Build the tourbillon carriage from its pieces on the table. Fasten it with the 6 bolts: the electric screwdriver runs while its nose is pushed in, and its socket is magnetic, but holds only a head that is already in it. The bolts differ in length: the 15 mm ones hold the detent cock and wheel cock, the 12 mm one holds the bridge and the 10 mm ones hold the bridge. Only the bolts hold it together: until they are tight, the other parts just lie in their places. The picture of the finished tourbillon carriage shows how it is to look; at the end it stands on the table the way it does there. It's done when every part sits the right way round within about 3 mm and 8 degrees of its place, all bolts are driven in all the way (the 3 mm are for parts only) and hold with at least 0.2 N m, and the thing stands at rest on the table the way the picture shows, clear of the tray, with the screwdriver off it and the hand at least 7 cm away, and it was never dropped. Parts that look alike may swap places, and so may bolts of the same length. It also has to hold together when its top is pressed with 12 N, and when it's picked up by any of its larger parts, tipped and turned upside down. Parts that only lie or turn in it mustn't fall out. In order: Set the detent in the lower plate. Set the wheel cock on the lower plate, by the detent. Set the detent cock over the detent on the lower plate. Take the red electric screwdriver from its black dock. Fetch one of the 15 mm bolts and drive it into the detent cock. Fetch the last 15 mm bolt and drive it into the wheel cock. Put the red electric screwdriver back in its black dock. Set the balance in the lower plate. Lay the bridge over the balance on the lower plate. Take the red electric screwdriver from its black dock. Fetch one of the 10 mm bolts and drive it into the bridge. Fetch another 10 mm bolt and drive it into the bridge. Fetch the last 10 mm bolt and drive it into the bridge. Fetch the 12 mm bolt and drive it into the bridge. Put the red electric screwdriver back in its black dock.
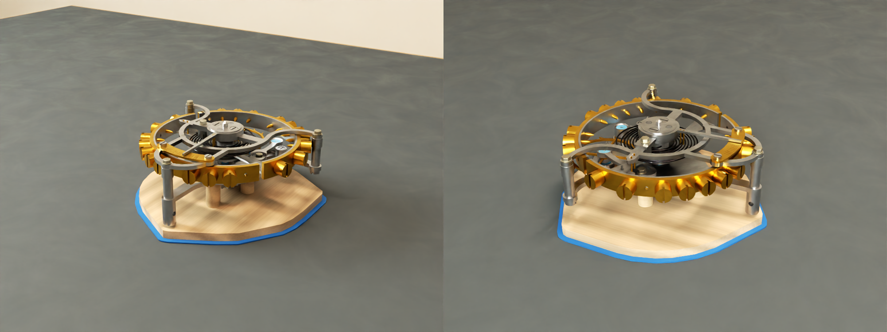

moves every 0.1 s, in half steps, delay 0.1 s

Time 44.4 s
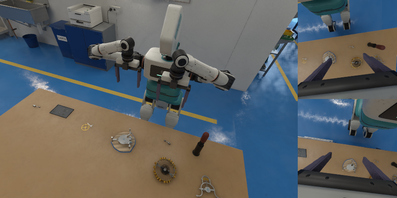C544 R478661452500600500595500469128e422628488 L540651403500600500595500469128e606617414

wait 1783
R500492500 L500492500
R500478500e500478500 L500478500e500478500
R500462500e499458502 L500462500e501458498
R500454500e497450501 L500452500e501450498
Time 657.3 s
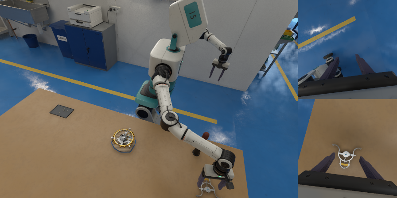C544 R599729324502600491401503510100e538657376 L663701541500600501582500443068e629626607

R500520500
R500512500
R500506500
hold
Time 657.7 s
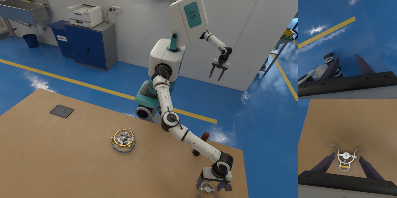C544 R599735323502600491400503509100e539658376 L663701541500600501582500443068e629626607

hold
hold
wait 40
R501504498
R501510498
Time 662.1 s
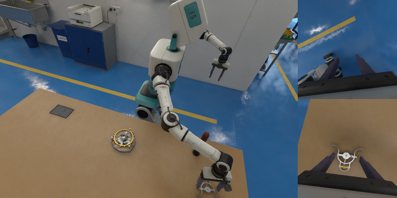C544 R599735323502600491400503509100e539658376 L663701541500600501582500443068e629626607

R500514500
R498514499
R499510497
R501508498
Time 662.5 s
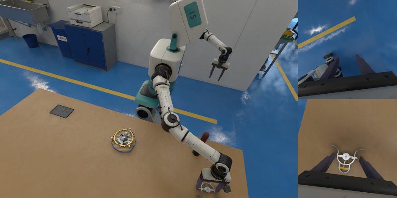C544 R599738323502600491400503509100e539659376 L663701541500600501582500443068e629626607

R500508500
R500506500
hold
hold
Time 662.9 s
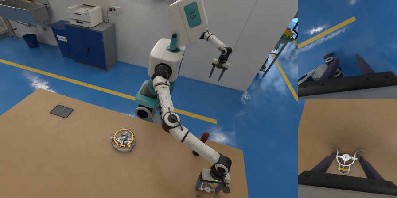C544 R599739323502600491400503509100e540660377 L663701541500600501582500443068e629626607

R502500501500500500494
hold
R500500500500500500494
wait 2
R500500500500500500494
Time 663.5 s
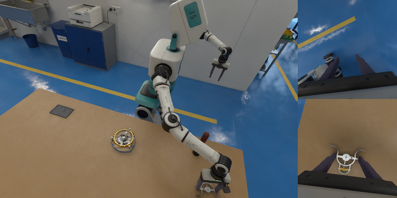C544 R599739323502600491400503509094e540660377 L663701541500600501582500443068e629626607

hold
R500500500500500500494
hold
R500500500500500500494
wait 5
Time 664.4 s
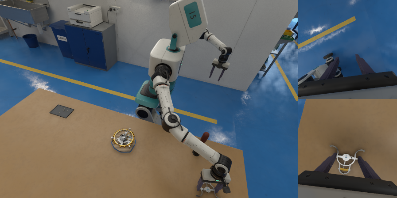C544 R599739323502600491400503509088e540660377 L663701541500600501582500443068e629626607

hold
hold
hold
R500500500500500500494
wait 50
R500484500
R499462502
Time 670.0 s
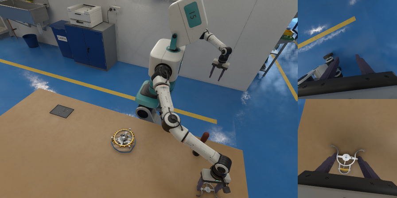C544 R599738323502600491400503509086e540660376 L663701541500600501582500443068e629626607

R500440500
R500426500
R501426503
R499432502
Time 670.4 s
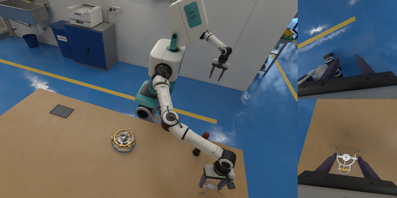C544 R599725323502600491400503509086e538656376 L663701541500600501582500443068e629626607

R500442500
R502454501
R500472500
hold
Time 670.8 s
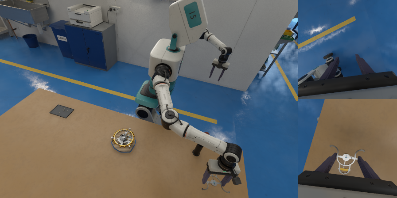C544 R599713323502600491400503509086e538652375 L663701541500600501582500443068e629626607

hold
hold
R502500501
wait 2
B494500500
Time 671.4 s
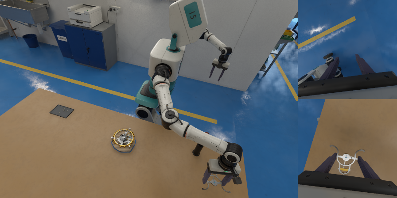C544 R599713323502600491400503509086e538652375 L663701541500600501582500443068e629626607

B482500499
R496498500 L498498499 B467500498
R491496499 L497496498 B455500497
R491496499 L497498498 B447500497
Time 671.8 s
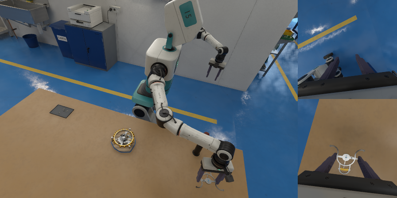C544 R588713326502600491400502510086e530652377 L654701543500600501582501443068e622626609

R496498500 B444500497
B447500498
B455500498
R503500499 B467500498
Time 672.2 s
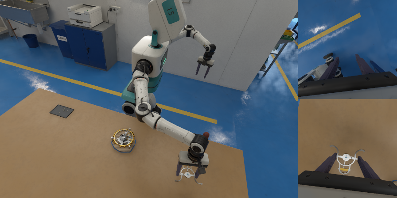C544 R561713333502600491401503510086e501652386 L629701550500600501582500442068e596626616

R504502500 B482500499
R506502501 L503502502 B495500498
R503502499 L506502499 B501500494
R489500495502502501500 L504502490500502500500 B502500488
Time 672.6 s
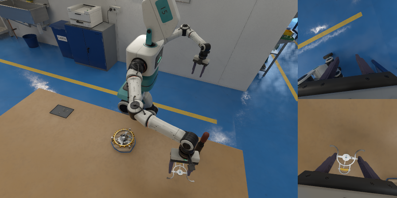C544 R555713334502600491401503511086e495652387 L625701550500600500581500441068e592626617

R472498492500504500500 L502498482500504500500 B500500481
R464500490500506500500 L502498478500506500500 B499500475
R461500490501506498500 L502500473500506500500 B499500468
R460500492501506498500 L502500473500506500500 B500500462
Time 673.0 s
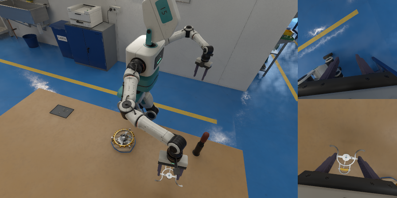C544 R533713329501600491403503523086e479651388 L627701535500600500574500433068e601626605

R460500492500506500500 L501500475500506500500 B500500456
R463500496500506500500 L500500474500506500500 B500500451
R464498497500504500500 L499500476500506500500 B500500445
R463498499500504500500 L498500477 B500500440
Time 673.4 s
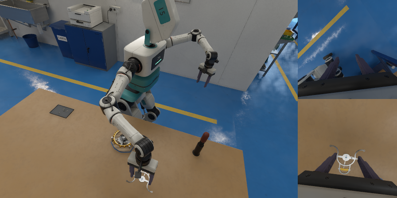C544 R495713325499600491409503541086e453650393 L627701510500600501559501419068e613625583

R467500501502504501500 L496500479500504500500 B500500436
R470500503502504501500 L497500482498504499500 B500500432
R474500505500504500500 L497500482498504499500 B500500428
R475498506500504500500 L495500485500504500500 B500500425
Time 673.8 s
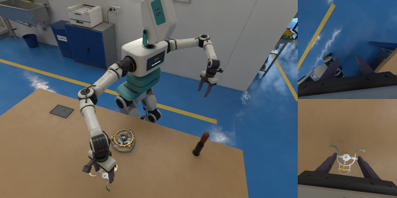C544 R446713331497600491421503562086e422648408 L619701478500600500538500408068e622625553

R478500505500504500500 L494498487500504500500 B500500422
R482500506 L495500490 B500500420
R487498506500502500500 L495500492 B500500419
R490498505 L497500493498502499500 B500500418
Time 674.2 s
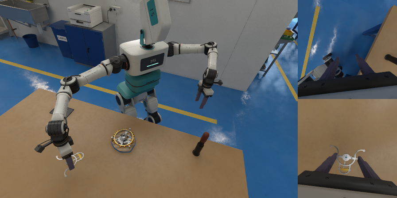C544 R397713351495600493441503580086e393647431 L602701448500600500513500401068e624625519

R492500505500502500500 L498500496 B500500417
R495500504 L497500498 B500500417
B500500418
R501498498 L502500501500500500500 B500500420
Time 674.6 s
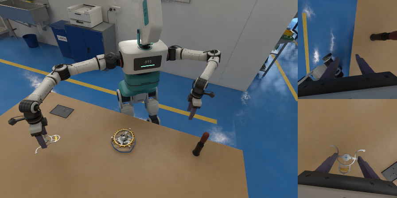C544 R359713379493600494461503592086e377647454 L581701425500600500489500401068e620625494

R505498496 L503500502 B500500421
R507498493500498500500 L505500503 B500500423
R508500491 L507500504500498500500 B500500426
R509500489500498500500 L510500506 B500500430
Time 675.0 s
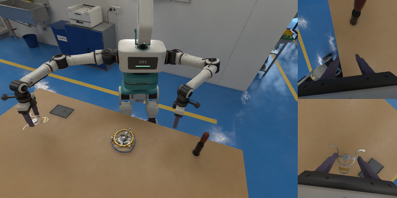C544 R326713419492600496486503599086e361647492 L552701406501600500463500407068e605625459

R509498485 L513500506500496500500 B500500433
R512498481500496500500 L513500506 B500500437
R511500479 L513500506500496500500 B500500442
R510500476502496501500 L517500506 B500500447
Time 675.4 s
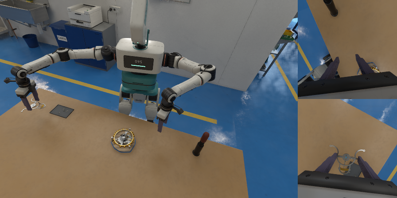C544 R310713451491600497504503600086e357648515 L531701399501600500448501415068e593625440

R512498472500496500500 L520500505500496500500 B500500453
R512498470500496500500 L521500504500494500500 B500500458
R513500468500494500500 L521500504 B500500464
R511500467 L523500505499496502500e520494513 B500500470
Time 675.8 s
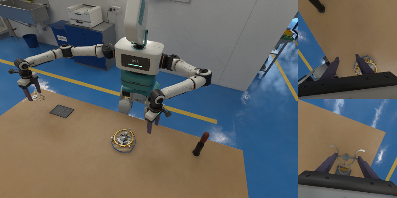C544 R304713469491600498513503599086e357650529 L518701396501600500440501420068e584626430

R510498464500496500500 L525500506499494502500 B500500477
R511498462500494500500 L526500504500494500500 B500500484
R512500461502494501500 L526500504500494500500 B500500490
R512500461502494501500 L526500504500494500500
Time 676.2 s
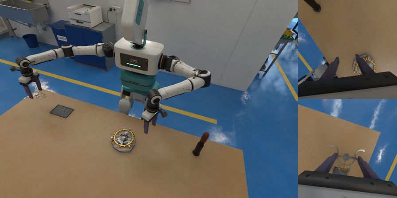C544 R303713472491600498515503599086e358651531 L516701395500600500439500421068e584625427

R510498464500494500500 L526500504500494500500
R507498474 L520500503
R505500484499498502500 L511500502
R502500492 L505500503501498498500
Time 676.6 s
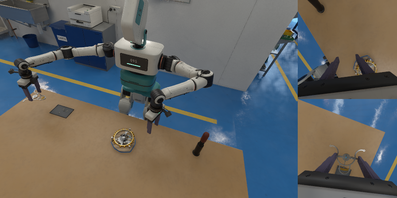C544 R305713465491600498512503599086e358652525 L521701396500600499441500419068e588626429

R501500498
L500500500500500500500
hold
hold
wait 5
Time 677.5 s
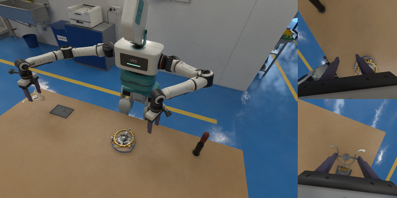C544 R305713465491600498511503599086e358652525 L521701396501600500442500419068e588626429

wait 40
R512498496499502497500 L492500502501500503506
R535498489499504494500 L481500505503502507500
R561496481496508488500 L466500510505506515509
R585494472491514476500 L452498513507508523500
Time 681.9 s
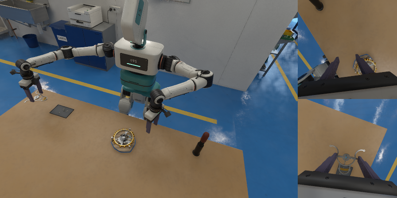C544 R313713462495600497515504599086e358652527 L517701397495600502440498420077e588627429

R602492469489518468500 L448498512508508529507
R610492467491520461500 L445498513508510533500
R614490467491522457500 L443496512509510536507
R615490465492524455500 L443494512509510536500
